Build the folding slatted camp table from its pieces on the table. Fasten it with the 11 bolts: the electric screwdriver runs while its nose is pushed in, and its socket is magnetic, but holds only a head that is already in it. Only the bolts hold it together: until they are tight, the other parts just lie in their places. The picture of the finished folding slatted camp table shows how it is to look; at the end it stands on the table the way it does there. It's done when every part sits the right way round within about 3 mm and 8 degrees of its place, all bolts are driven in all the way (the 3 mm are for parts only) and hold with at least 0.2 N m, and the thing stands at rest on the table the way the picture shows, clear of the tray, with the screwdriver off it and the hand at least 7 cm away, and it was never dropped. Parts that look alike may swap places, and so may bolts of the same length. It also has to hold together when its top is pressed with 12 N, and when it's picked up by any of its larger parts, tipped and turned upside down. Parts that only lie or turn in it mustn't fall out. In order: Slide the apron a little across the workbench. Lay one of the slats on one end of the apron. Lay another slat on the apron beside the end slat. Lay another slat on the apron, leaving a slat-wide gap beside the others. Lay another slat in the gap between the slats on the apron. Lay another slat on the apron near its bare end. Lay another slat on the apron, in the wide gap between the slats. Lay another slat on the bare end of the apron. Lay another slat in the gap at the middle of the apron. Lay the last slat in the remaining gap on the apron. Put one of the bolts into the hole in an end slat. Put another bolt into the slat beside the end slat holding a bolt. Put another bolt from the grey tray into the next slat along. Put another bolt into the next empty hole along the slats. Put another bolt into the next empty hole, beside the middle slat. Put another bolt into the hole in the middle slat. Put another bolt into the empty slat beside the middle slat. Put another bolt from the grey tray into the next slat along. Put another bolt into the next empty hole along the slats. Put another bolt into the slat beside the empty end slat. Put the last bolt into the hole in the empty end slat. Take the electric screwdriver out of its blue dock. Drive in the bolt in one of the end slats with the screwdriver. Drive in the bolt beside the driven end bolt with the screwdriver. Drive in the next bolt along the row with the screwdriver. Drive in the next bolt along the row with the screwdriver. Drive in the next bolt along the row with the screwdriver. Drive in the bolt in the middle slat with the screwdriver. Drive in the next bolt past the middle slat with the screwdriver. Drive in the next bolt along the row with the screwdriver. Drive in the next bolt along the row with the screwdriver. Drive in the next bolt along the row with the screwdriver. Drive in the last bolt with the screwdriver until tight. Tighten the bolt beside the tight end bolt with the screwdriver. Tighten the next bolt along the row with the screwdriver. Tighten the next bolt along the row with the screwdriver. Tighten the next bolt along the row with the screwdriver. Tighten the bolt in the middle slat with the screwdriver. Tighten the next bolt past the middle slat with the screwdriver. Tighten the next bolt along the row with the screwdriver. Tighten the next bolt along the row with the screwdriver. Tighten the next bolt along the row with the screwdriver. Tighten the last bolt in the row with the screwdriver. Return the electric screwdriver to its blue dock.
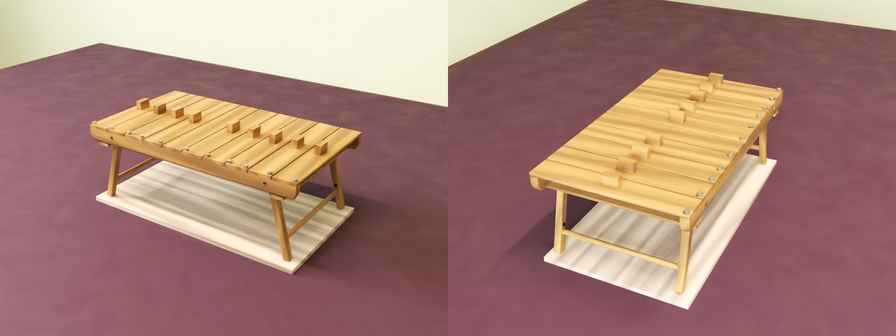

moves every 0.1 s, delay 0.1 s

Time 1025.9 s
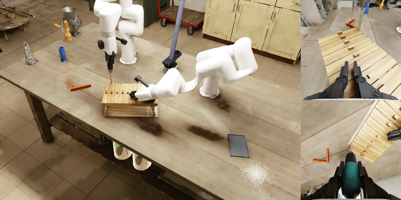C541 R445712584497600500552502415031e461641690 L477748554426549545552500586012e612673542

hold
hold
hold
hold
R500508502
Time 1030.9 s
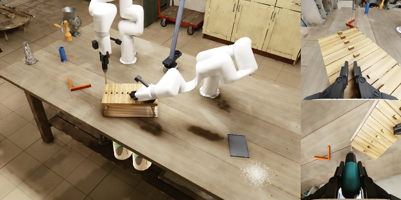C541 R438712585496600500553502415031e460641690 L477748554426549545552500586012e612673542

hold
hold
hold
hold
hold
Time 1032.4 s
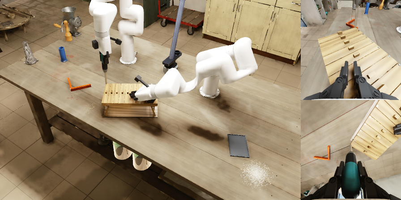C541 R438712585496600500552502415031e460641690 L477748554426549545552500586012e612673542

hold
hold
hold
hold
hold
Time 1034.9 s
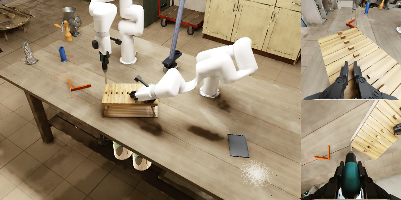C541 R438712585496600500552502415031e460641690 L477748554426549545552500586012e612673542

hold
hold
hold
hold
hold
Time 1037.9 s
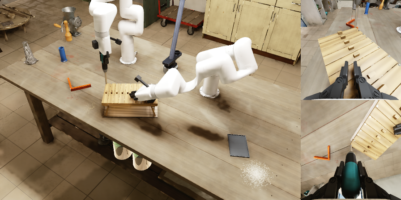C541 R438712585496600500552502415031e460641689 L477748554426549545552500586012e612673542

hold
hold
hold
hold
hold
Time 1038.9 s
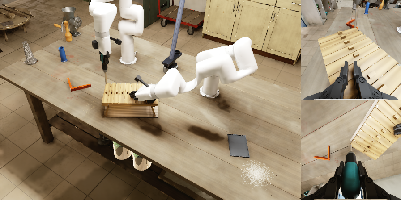C541 R438712585496600500552502415031e460641689 L477748554426549545552500586012e612673542

hold
hold
hold
hold
hold
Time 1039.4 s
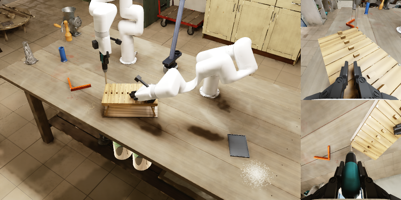C541 R438712585496600500552502415031e460641689 L477748554426549545552500586012e612673542

hold
hold
hold
hold
hold
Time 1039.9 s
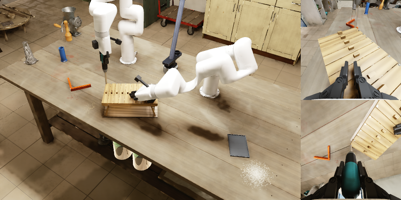C541 R438712585496600500552502415031e460641689 L477748554426549545552500586012e612673542

hold
hold
hold
hold
hold
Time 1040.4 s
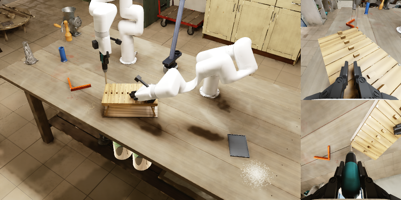C541 R438712585496600500552502415031e460641689 L477748554426549545552500586012e612673542

hold
hold
hold
hold
hold
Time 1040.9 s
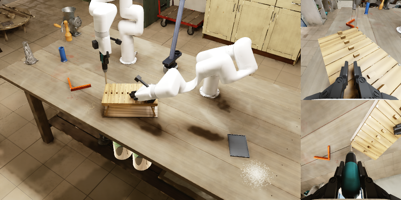C541 R438712585496600500552502415031e460641689 L477748554426549545552500586012e612673542

hold
hold
hold
hold
hold
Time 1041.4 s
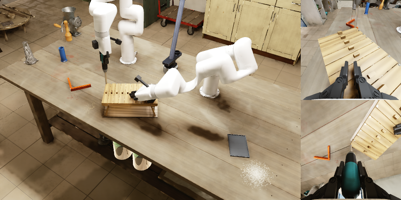C541 R438712585496600500552502415031e460641689 L477748554426549545552500586012e612673542

hold
hold
hold
hold
hold
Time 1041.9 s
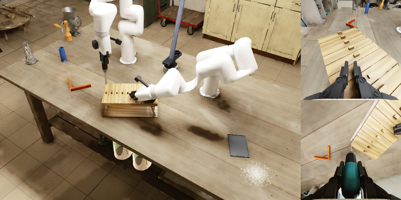C541 R438712585496600500552502415031e460641689 L477748554426549545552500586012e612673542

hold
hold
hold
hold
hold
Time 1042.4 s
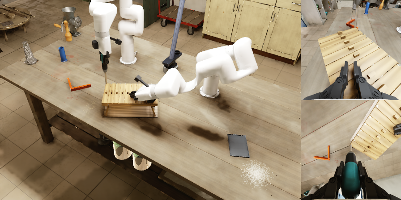C541 R438712585496600500552502415031e460641689 L477748554426549545552500586012e612673542

hold
hold
hold
hold
hold
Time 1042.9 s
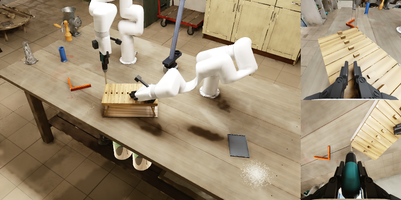C541 R438712585496600500552502415031e460641689 L477748554426549545552500586012e612673542

hold
hold
hold
hold
hold
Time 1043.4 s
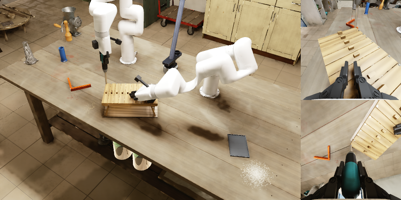C541 R438712585496600500552502415031e460641689 L477748554426549545552500586012e612673542

hold
hold
hold
hold
hold
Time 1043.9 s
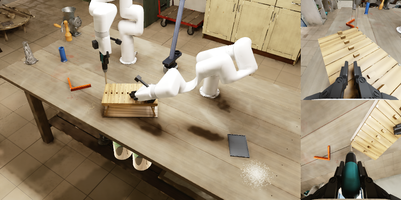C541 R438712585496600500552502415031e460641689 L477748554426549545552500586012e612673542

hold
hold
R499507502
R498504502501500498500
R496501501500500497500
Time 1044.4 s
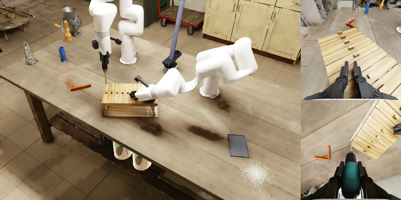C541 R437712585497600500553502415031e460641689 L477748554426549545552500586012e612673542

R496498501500500497500
R497497500
R499496500
R499493500
R500490500
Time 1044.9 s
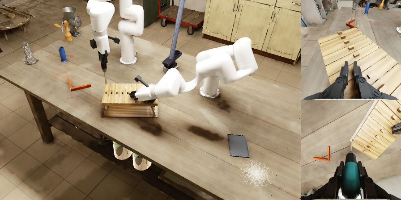C541 R436711585500600500553500415031e460641689 L477748554426549545552500586012e612673542

R503490500
R508496500
R517498500
R526498500
R537498500
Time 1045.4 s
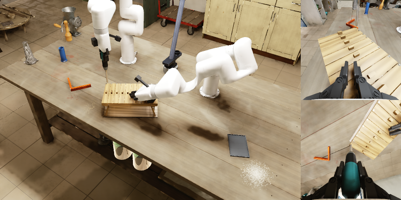C541 R441708585500600500552500415031e461641690 L477748554426549545552500586012e612673542

R544498499
R551499499
R557499499
R561499499
R563500499
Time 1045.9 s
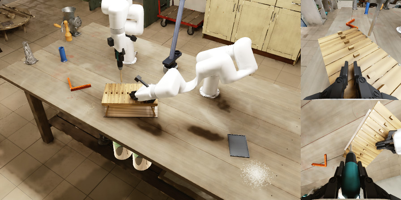C541 R466707585500600500552500415031e463641692 L477748554426549545552500586012e612673542

R561500499
R560500499
R556499498
R553502499500500499500
R545500499
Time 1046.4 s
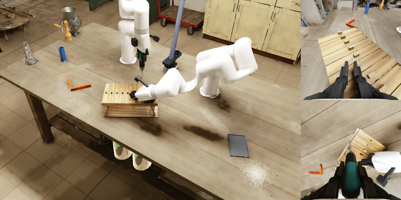C541 R496708584500600500552500415031e465641686 L477748554426549545552500586012e612673542

R537500499
R527500500
R518501500
R508502499
R504504499
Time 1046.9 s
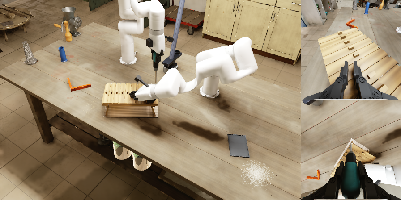C541 R511708584500600500552500415031e466642681 L477748554426549545552500586012e612673542

R501505501
R500503501
R500502500
R500503500
R499504501
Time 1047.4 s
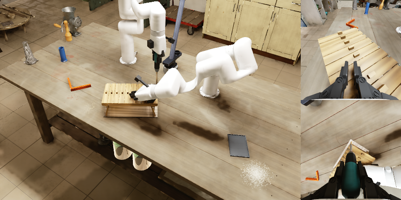C541 R512710584500600500552500415031e466642681 L477748554426549545552500586012e612673542

R499504502
R499505501501500500500
R498505499502500499500
R497505498503500499500
R497505497504500498500
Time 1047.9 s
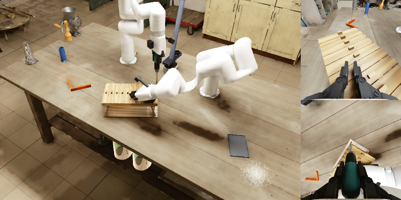C541 R511711584501600500552499415031e466642681 L477748554426549545552500586012e612673542

R498506499
R498507501
R499507502
R499507502
R499507502
